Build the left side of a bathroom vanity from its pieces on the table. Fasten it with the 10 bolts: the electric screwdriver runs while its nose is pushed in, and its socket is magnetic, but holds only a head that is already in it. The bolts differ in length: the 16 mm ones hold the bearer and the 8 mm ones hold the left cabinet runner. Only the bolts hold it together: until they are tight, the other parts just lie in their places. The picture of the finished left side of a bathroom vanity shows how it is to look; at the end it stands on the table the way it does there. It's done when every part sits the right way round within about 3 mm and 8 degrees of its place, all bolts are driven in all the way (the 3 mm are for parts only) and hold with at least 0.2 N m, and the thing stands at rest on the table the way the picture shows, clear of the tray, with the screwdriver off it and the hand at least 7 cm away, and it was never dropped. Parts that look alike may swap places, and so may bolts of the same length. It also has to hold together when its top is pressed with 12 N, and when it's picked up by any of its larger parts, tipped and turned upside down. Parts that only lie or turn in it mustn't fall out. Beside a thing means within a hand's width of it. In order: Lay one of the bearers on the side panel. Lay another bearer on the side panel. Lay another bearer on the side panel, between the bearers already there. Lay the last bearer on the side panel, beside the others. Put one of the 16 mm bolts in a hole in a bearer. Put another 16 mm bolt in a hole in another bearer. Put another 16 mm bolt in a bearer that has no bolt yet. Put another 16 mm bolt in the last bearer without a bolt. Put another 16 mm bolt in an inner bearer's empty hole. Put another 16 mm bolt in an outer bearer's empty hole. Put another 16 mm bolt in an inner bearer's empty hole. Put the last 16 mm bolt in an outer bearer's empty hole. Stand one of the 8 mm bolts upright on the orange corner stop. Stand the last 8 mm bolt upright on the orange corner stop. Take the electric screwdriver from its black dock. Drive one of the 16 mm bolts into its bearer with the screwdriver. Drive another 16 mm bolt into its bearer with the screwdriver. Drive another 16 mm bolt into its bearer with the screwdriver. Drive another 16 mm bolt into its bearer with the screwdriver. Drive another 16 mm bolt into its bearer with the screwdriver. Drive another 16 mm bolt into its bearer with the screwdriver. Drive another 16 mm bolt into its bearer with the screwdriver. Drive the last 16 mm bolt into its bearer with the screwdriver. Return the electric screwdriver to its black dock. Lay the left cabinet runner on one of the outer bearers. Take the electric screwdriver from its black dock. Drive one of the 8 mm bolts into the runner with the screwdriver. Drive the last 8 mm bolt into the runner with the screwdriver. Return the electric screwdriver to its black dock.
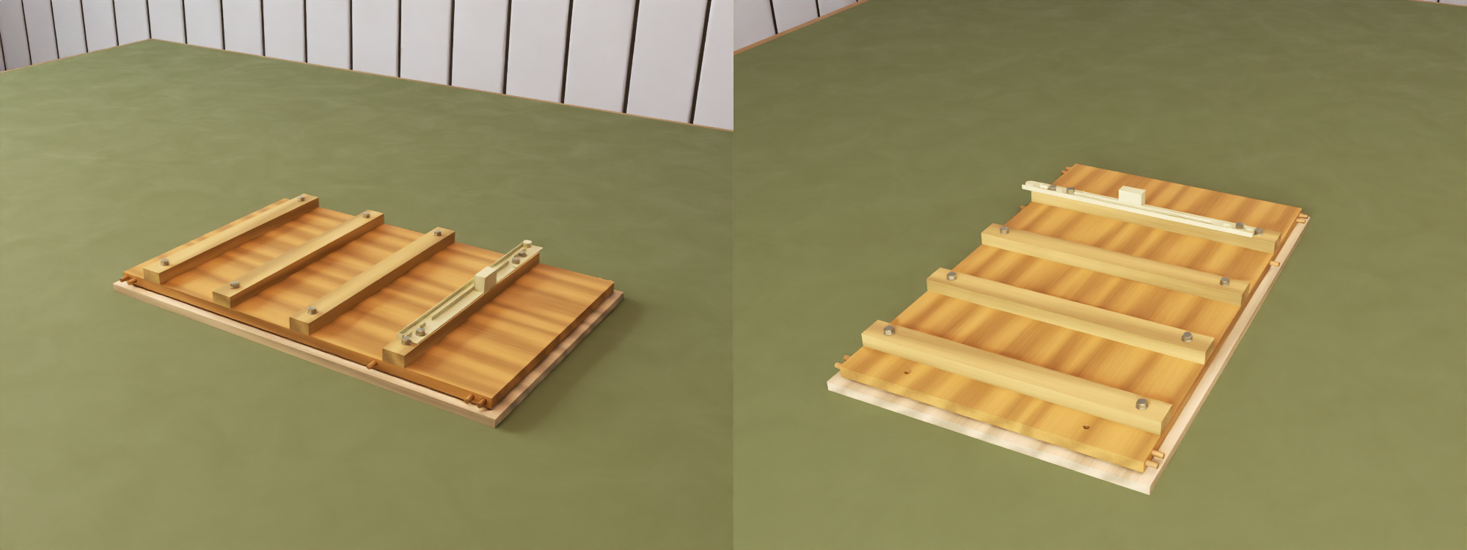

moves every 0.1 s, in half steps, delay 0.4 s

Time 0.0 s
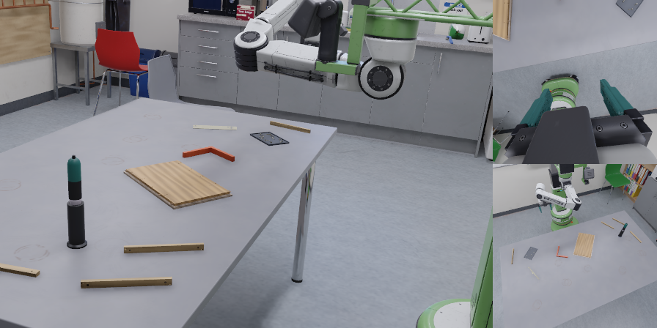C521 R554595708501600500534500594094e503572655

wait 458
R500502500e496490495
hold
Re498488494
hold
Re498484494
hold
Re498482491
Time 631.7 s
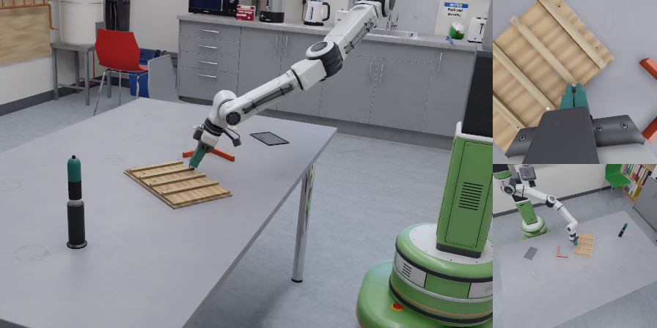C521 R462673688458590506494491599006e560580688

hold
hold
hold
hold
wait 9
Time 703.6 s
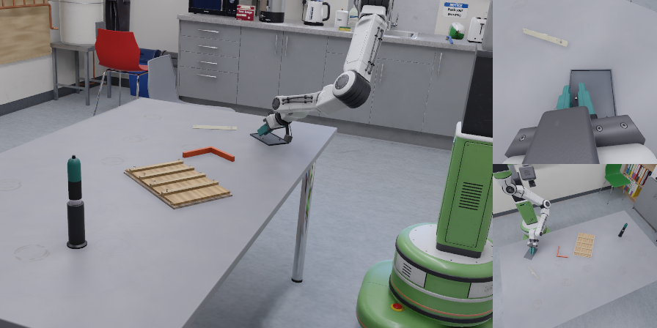C521 R522674798450563559576499565016e585603694

hold
R502500499500500500508
hold
hold
hold
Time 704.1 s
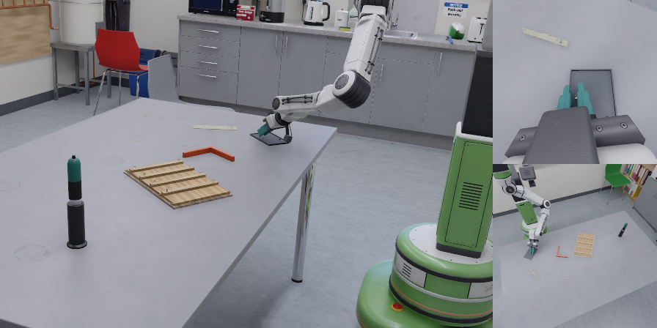C521 R522674798450563559576499565013e585603694

hold
R500498500500500500503
hold
R500500500500500500497
hold
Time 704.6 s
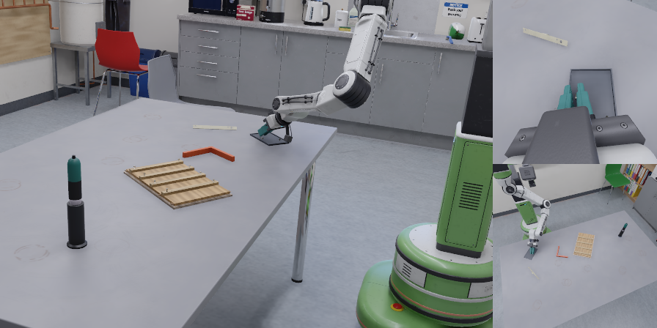C521 R522674797450563559576499565012e585603694

hold
R501498502500500500508
hold
R500500500
hold
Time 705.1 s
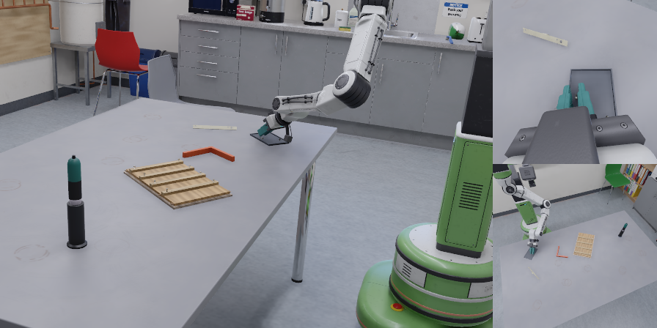C521 R522674797450563559576499565015e585603694

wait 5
R500500500500500500503
hold
hold
R500498500
R500498500500500500503
R500498500500500500497
R500500500
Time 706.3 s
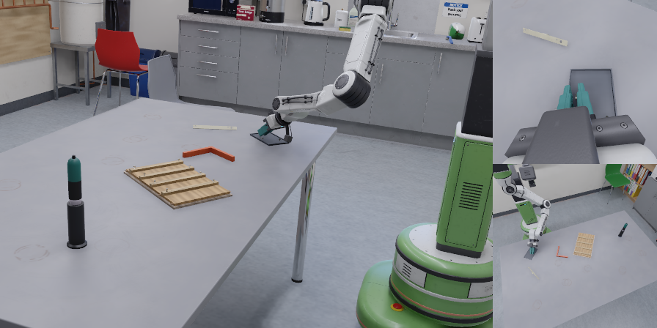C521 R522674798450563559576499565013e585603694

hold
hold
hold
hold
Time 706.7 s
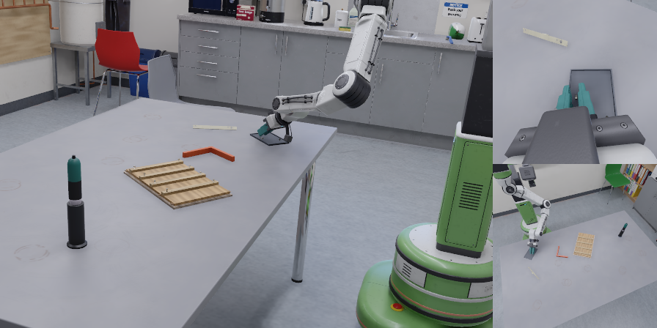C521 R522674798450563559576499565014e585603694

hold
R502502499500500500503
R502506496
R502510496
R502510499
R500508500500500500503
R500498500500500500497
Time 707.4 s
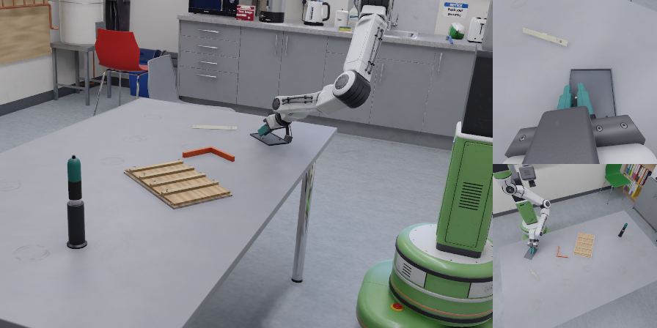C521 R522675797450563559576499565013e585603694

hold
hold
hold
hold
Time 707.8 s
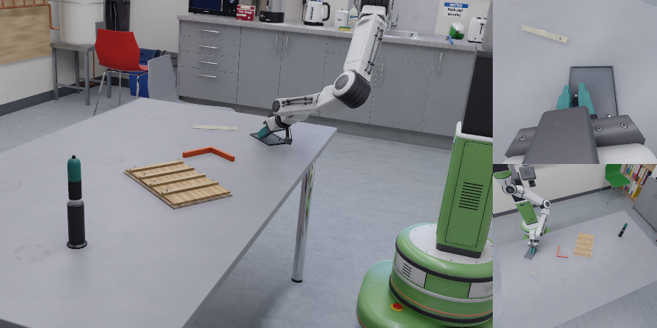C521 R522676797450563559576499565016e585603694

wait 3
R500498500500500500503
R500490500
R500484500
hold
R500498500500500500503
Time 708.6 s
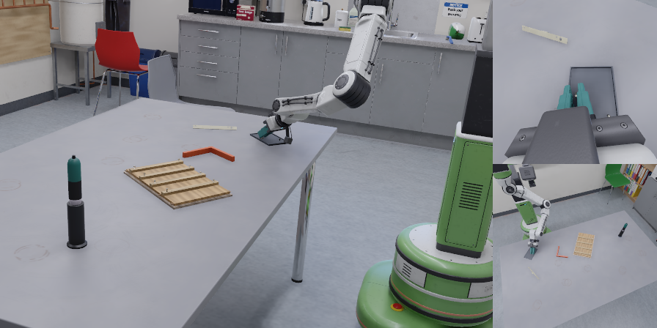C521 R522676797450563559576499565013e585603694

R500500500500500500497
hold
hold
R500498500500500500496
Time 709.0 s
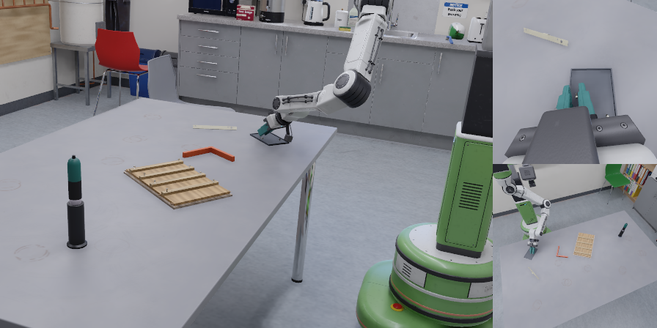C521 R522674797450563559576499565016e585603694

R500498500500500500508
hold
R500500500
R500500500498500501508
hold
R501500502500500500500
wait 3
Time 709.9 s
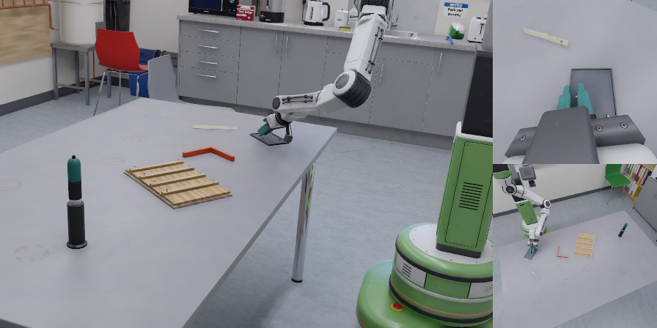C521 R522674797450564559576500565014e586603694

hold
hold
hold
R500498500500500500503
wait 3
R500500500500500500503
R500500500500500500497
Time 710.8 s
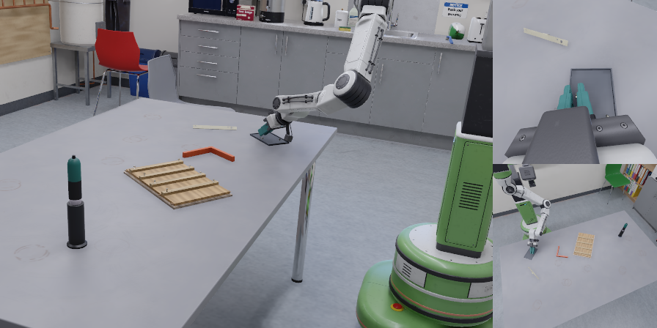C521 R522674797450564559576499565013e585603694

hold
hold
hold
hold
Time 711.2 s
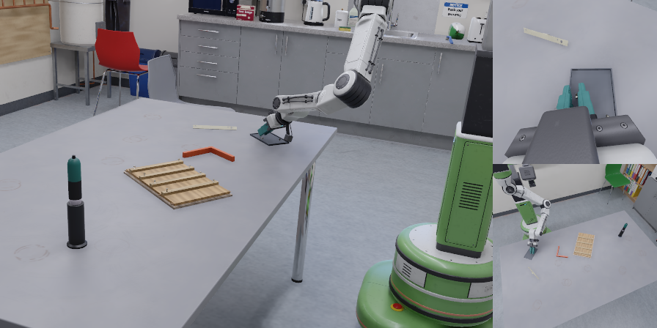C521 R522674797450564559576499565013e585603694

hold
hold
R500500500500500500503
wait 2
R502498499500500500497
hold
R500500500
R500500500500500500508
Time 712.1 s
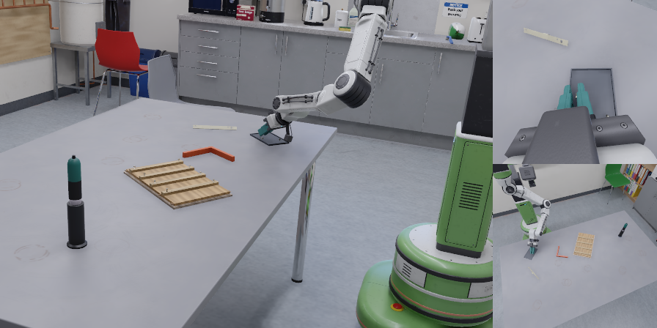C521 R522674797450564559576499565016e585603694

hold
hold
hold
hold
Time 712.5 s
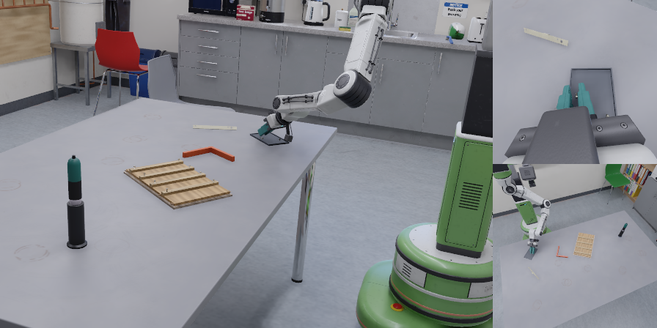C521 R522674797450564559576499565013e585603694

R500500500500500500497
hold
hold
R500498500500500500508
hold
R500500500
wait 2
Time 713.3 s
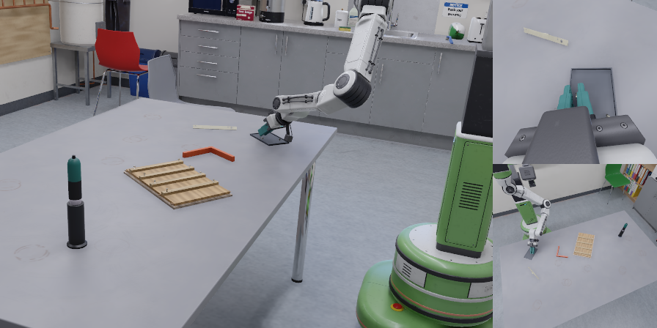C521 R522674797450564559576499565011e585603694

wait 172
R501500502
R500500503497502500500
hold
R500500500
hold
hold
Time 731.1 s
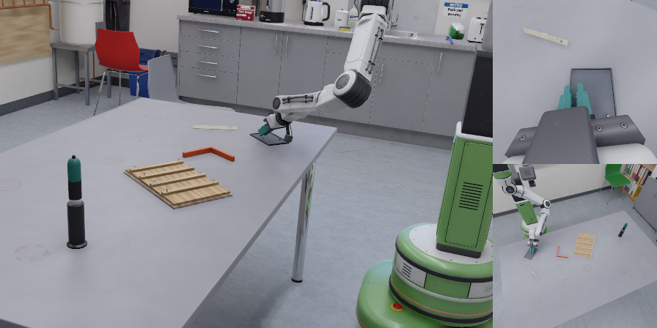C521 R523674797450564559576500565012e585603694

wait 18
R500504500
R501510502
R501510502
R503508500
R503506500
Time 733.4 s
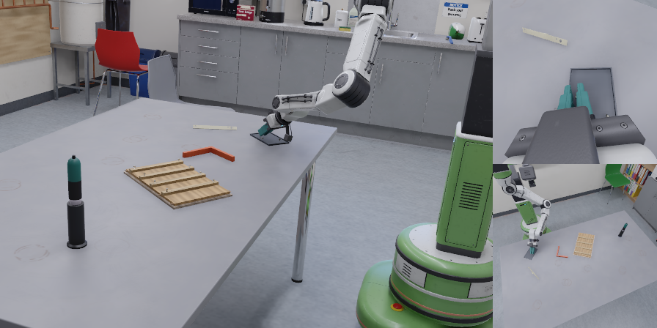C521 R522675797451564558576500564012e585603694

R501504502
R500504500
hold
R502502499
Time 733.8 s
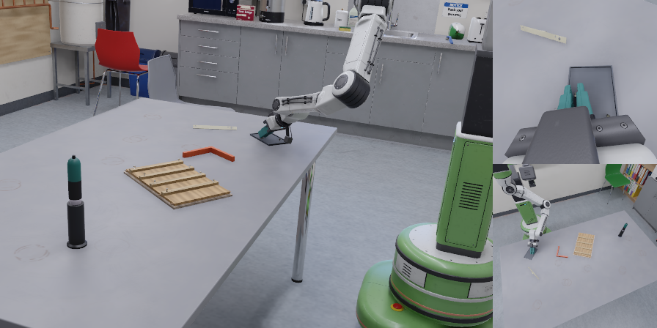C521 R523677797451564558576500564012e585603695

hold
R502502499
hold
R500502500
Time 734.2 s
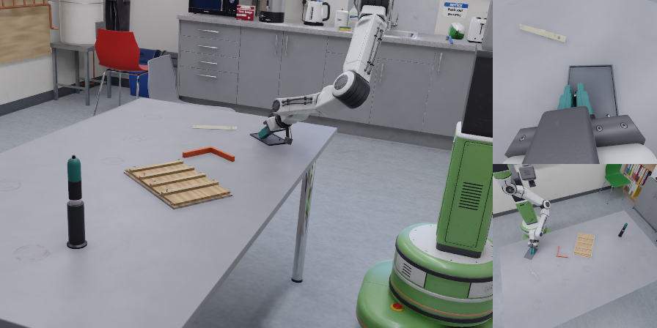C521 R523677797451564559576500564012e585604695

R500502500
R500500500
hold
hold
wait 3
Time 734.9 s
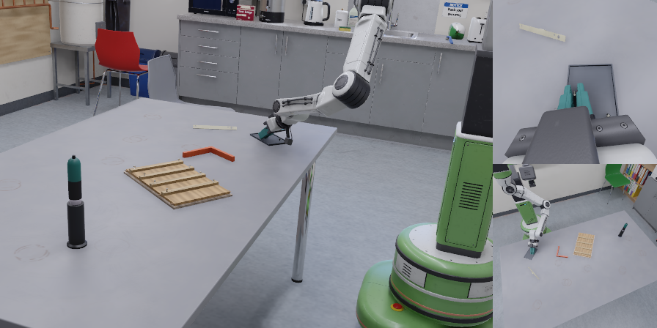C521 R523678797451564559576500564012e585604695

hold
hold
R500500500500500500497
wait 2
R500500500500500500508
R500500500500500500508
R500500500500500500497
hold
R500500500500500500497
hold
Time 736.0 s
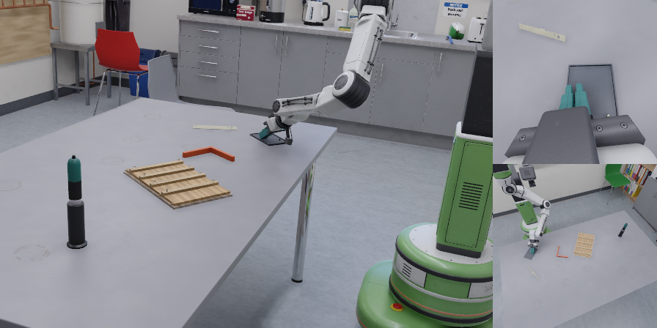C521 R523678797451564559576500564007e585604695

hold
hold
R500500500500500500496
R500500500500500500497
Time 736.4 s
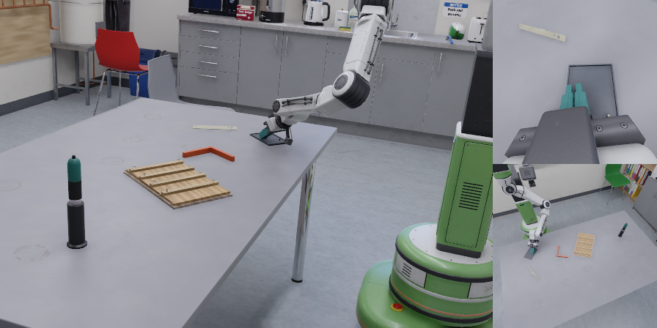C521 R523678797451564559577500564006e585603695

hold
R500500500500500500508
hold
hold
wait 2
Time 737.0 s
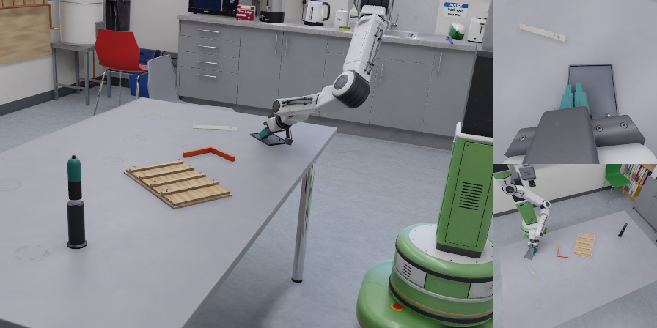C521 R523678797451564559577500564006e585603695

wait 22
R500494500
R500488500
R500476500
R500464500
R492450494503494495500
R484440488507488486500
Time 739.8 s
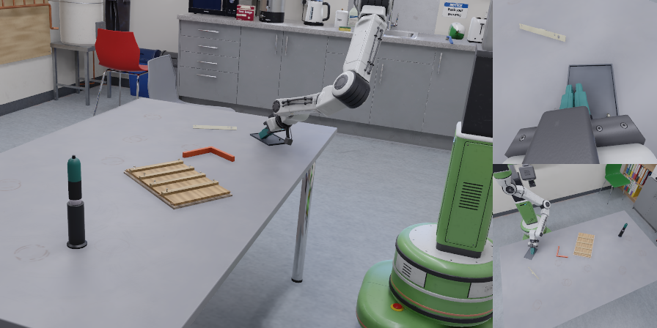C521 R523677797451564559577500564006e585603694

R473446475511480480500
R464462468516472473500
R459476465519466467500
R457486460519464464500
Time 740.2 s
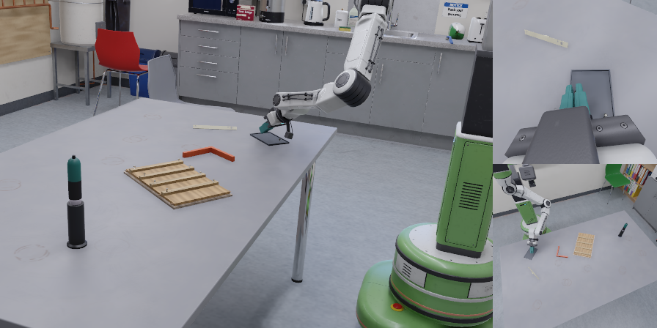C521 R522668796451565558574497567006e584600691

R458494457521464466500
R457496460519462467500
R457496460519462467500
R457496460518462469500
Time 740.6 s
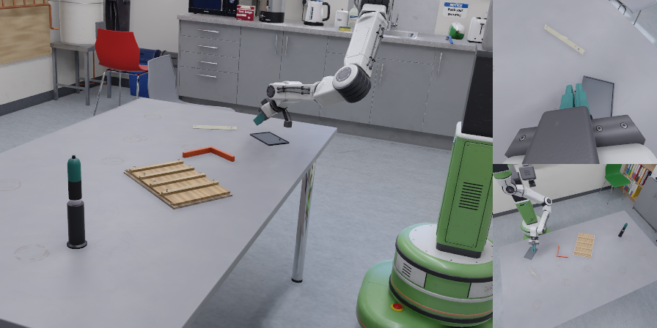C521 R514661789453568556555474579006e583596688

R458496457518462469500
R459498456516460467500
R461498455516460467500
R460498458516458470500
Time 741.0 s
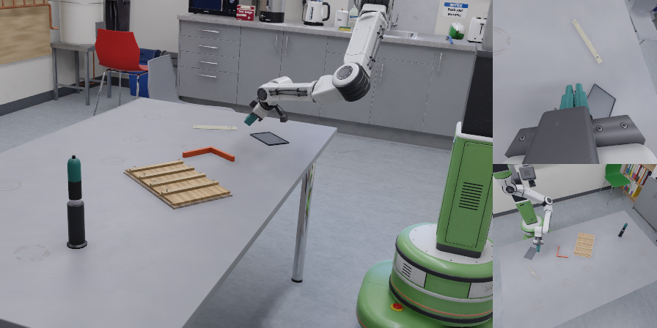C521 R505660780456572553523452585006e583596688

R462498459516458470500
R462500459516458470500
R463500458516458470500
R465500459515458471500
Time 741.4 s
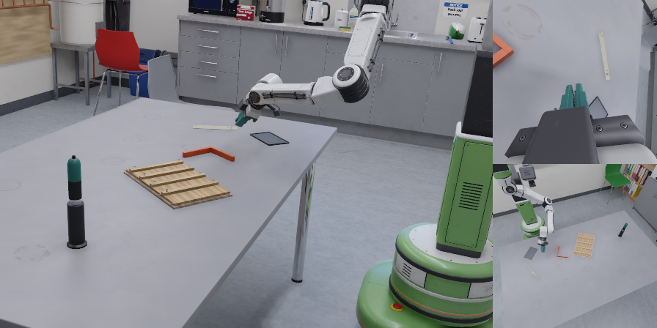C521 R496659771459576550485440579006e583599690

R463500458513458473500
R463500458513456473500
R465500459513456473500e474494507
R464500462513456473500
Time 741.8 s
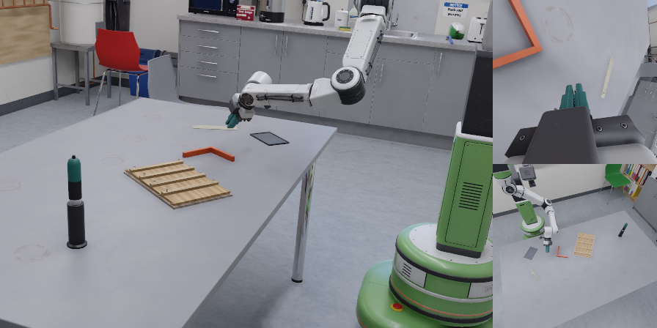C521 R488659762461579547449439561006e580600693

R462500462515454474500
R462502462515454474500
R464502462512454474500e467486505
R467504462510454475500
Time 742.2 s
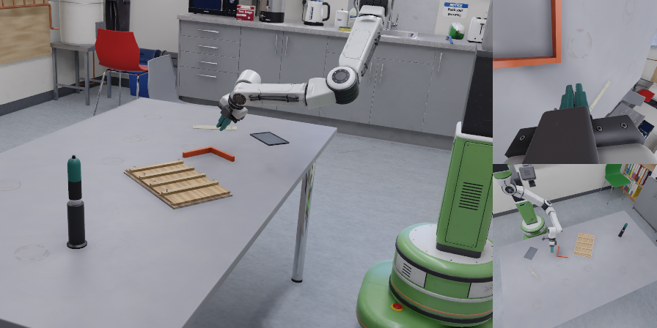C521 R480659753464583543421448534006e575599695

R466504461512454477500
R467506462512454477500
R466506461512452477500
R466508461510452478500e461478510
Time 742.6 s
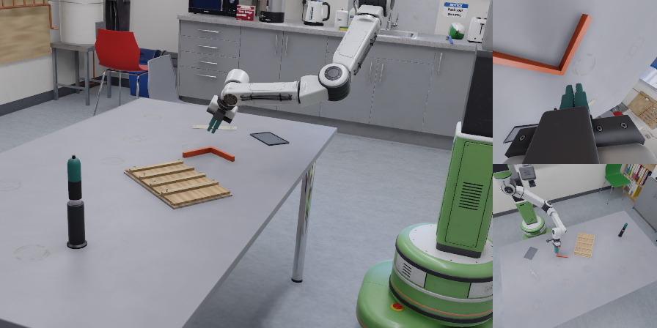C521 R471660744467586539406466495006e568597697

R466514464510454478500
R467524465509456479500
R472536474507464483500
R479542481504474489500
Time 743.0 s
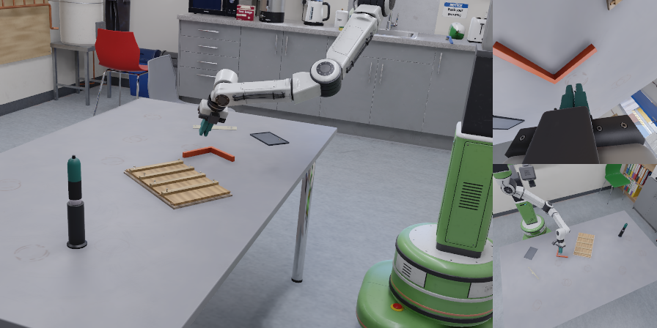C521 R465662737469588536408483464006e561594699

R488538489500484494500
R495532494
R497520497
R498512501500500500500
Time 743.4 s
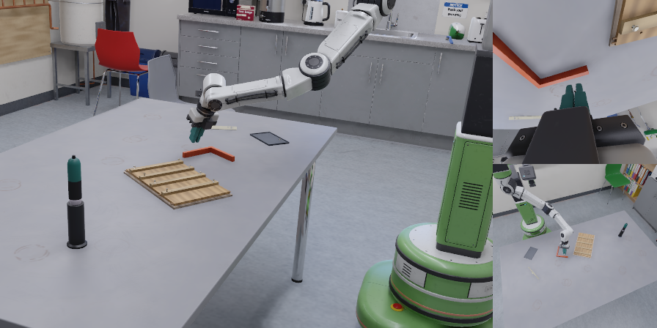C521 R458668730472590533421498438006e553592705

R501504502
hold
hold
hold
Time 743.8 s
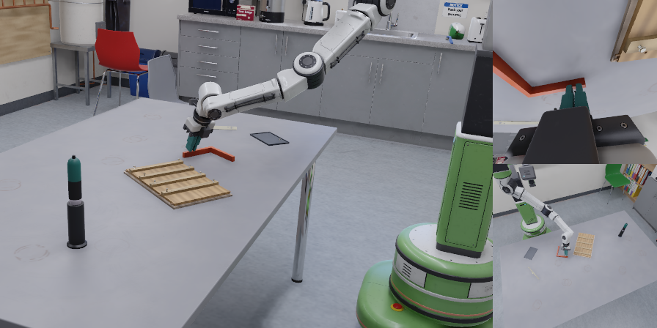C521 R457674729472591532425499434006e551593709

hold
hold
hold
hold
hold
R500500500
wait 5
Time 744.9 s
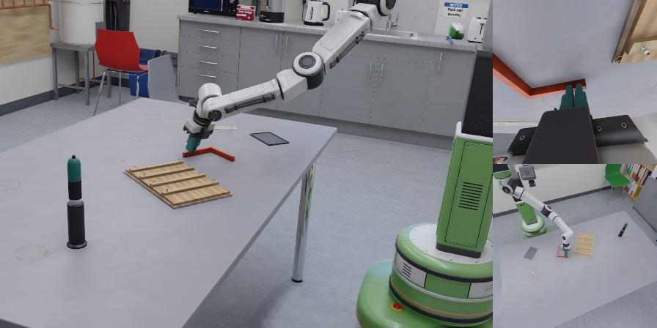C521 R457674729472591532425500434006e551593709

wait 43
R499500498495500504500
R499500498489500509500
R499500498486500515500
R499500498485500516500
R498500501489500512500
R498502501494500505500
R500502500
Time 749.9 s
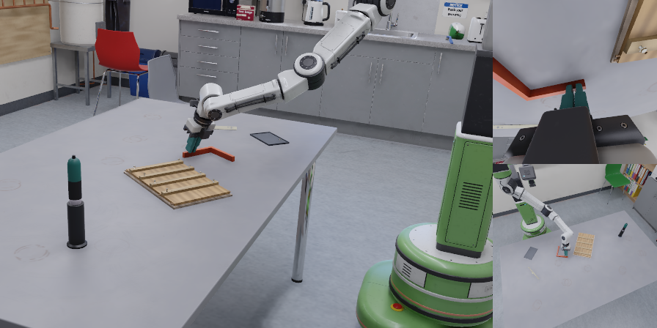C521 R456674729468591527425493434006e554594707

hold
hold
R500500500
hold
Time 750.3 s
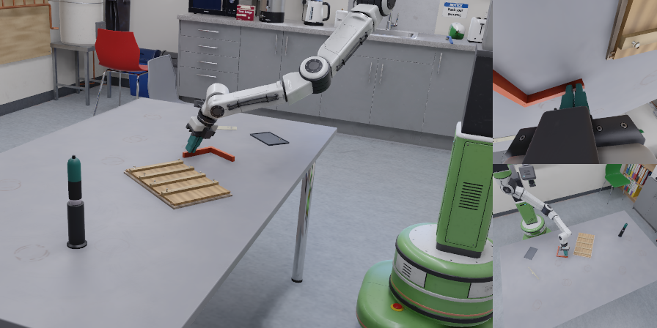C521 R456675729461590521426483435006e556596705

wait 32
R500500500500500500515
R500500500500500500508
hold
hold
hold
hold
hold
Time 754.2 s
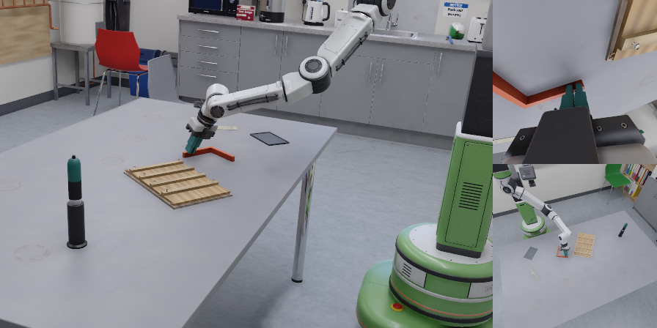C521 R456675729461590521426483435008e556596706

hold
hold
hold
hold
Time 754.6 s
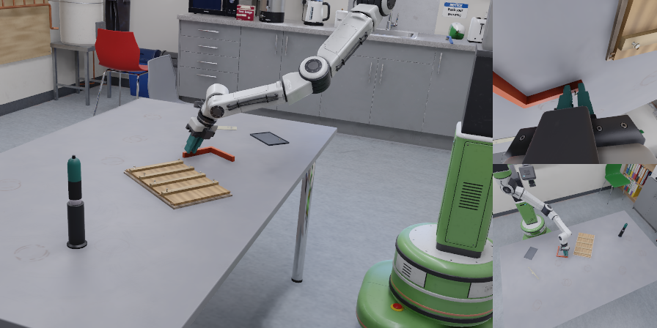C521 R456675729461590521426483435014e556596706

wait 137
R500496500
R500490500
R502480499e504492483
R502470499
R505458503496506501497
R515448514489516502508
R528452523481526503500
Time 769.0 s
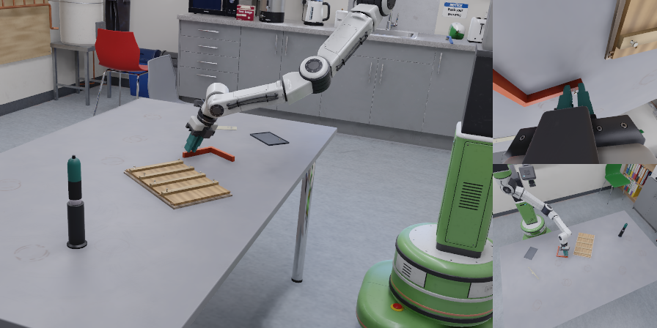C521 R456673729461590521426483435014e557595704

R535468531473536502500e506476471
R537484534470542502500
R539492532469544501500
R540494531470544499500
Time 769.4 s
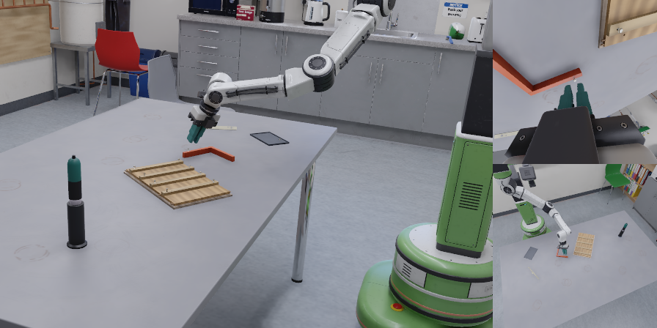C521 R459663732462591518420477445011e559592698

R540496531469544498500e486472491
R542500533469544498500
R539500532470544497503
R540500531471544494500
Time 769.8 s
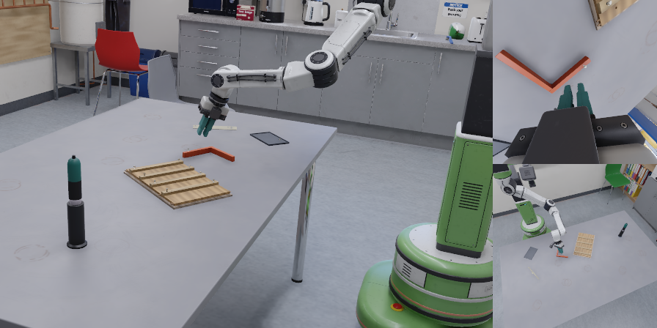C521 R468661739465593508408467479012e559588694

R539498530469544492500e467468502
R539496530469546492500
R541496528471546491497
R543496529472544490500e466468513
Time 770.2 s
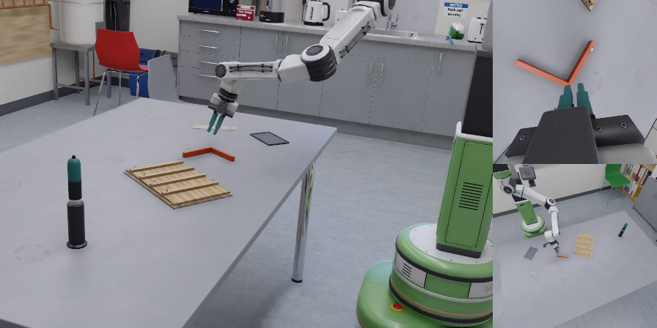C521 R476661745468595498407469518012e555582694

R543496529472544490500
R542496527473544487496
R541498526473544487500
R539498524474544485500e459474533
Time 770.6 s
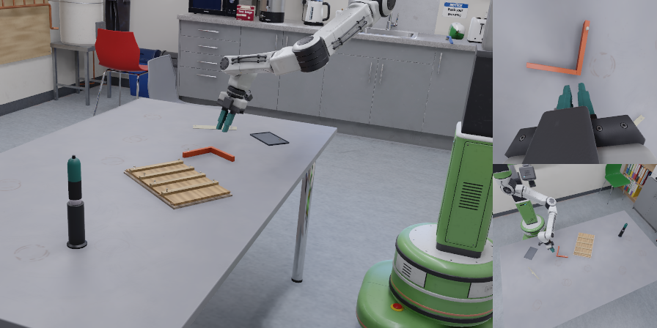C521 R485660752471595488418482554015e548576696

R541500526474544483500
R541500526473544481500
R539500524474544483500
R539500524476542481500
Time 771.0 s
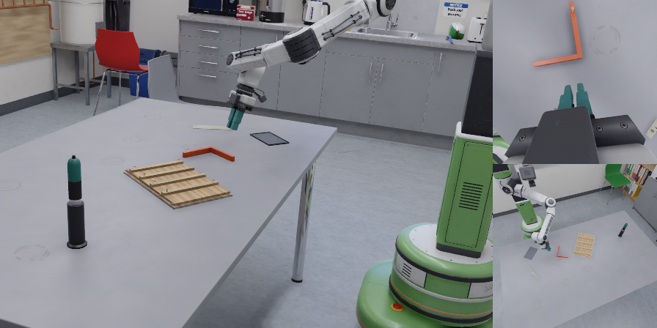C521 R494660757474594478440502580011e540570701

R539498524474542480500e462482551
R538496525475542477500
R538498528476542476500
R535498528476542476500
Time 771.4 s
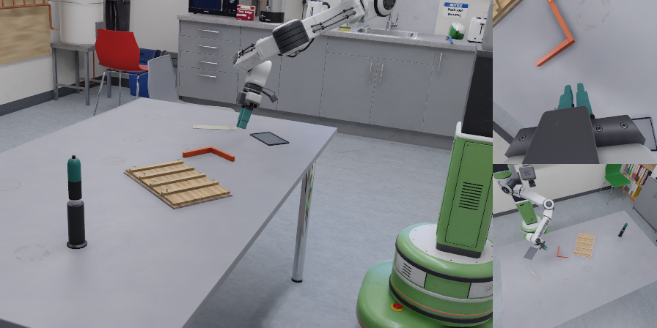C521 R503660762477592468470525592011e533567710

R534498526476542476500
R534496526476542473500e477492562
R535498525478540472500
R535500525478540472500
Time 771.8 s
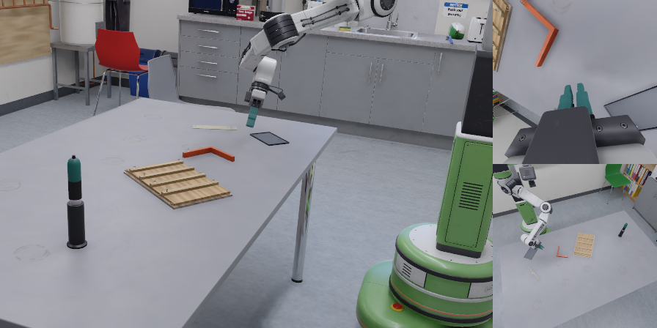C521 R512660769481588457510545589011e526564722

R536502527479540470500
R536502527478538469500
R534502526478536469500e491504566
R532500528480538467500
